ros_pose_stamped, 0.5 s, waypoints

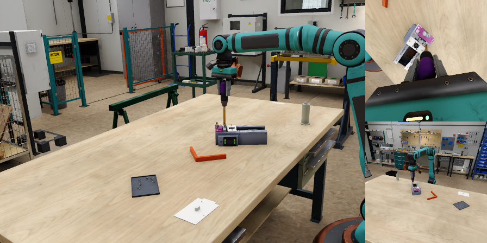R 749 -175 990, 1 2 -100, 97 -26 0, 35. Base. Camera 182 1325 1361, 45 -84 -30, -89 -45 -5
pose: {position: {x: 0.7491, y: -0.1745, z: 0.9895}, orientation: {x: -0.794, y: -0.608, z: -0.008, w: 0.005}}
gripper: {position: 0.0349}
base: {forward: 0.0000, left: 0.0000, turn_left: 0.000}

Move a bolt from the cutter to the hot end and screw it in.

pose: {position: {x: 0.7490, y: -0.1749, z: 0.9851}, orientation: {x: -0.794, y: -0.608, z: -0.007, w: 0.005}}
gripper: {position: 0.0000}
base: {forward: 0.0000, left: 0.0002, turn_left: 0.000}
